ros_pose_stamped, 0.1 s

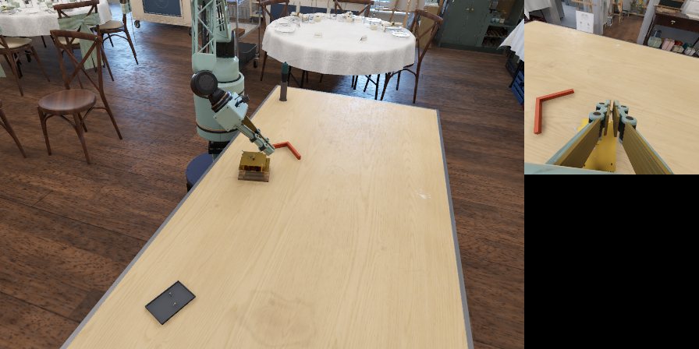R 203 -778 147, 68 -16 -71, -23 -97 0, 6. Base. Camera 63 -1917 867, 8 80 -59, 100 -9 2
pose: {position: {x: 0.2033, y: -0.7782, z: 0.1469}, orientation: {x: 0.920, y: -0.107, z: 0.376, w: 0.044}}
gripper: {position: 0.0059}
base: {forward: 0.0000, left: 0.0000, turn_left: 0.000}

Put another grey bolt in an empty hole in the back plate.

pose: {position: {x: 0.1752, y: -0.7751, z: 0.1624}, orientation: {x: 0.906, y: -0.106, z: 0.408, w: 0.046}}
gripper: {position: 0.0000}
base: {forward: 0.0000, left: -0.0001, turn_left: 0.000}
